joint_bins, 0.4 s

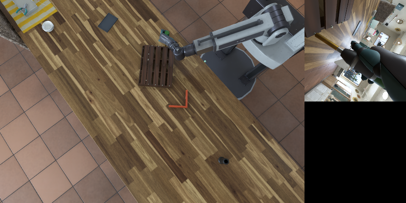R joints 25 74 87 -78 -73 16, 474 -432 168, -73 -63 -26, 68 -73 -12, 0, tips 65 96 78, 21 43 87, 5 34 82, -11 34 77, -28 41 73. Torso joints 663. Base. Camera 1005 122 1434, -11 -17 -98, -79 61 -2

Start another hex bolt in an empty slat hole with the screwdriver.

128 128 128 128 128 128 0 128 128 128 128 128 128 128 128 128 128 128 128 128 128 128 128 128 128 128
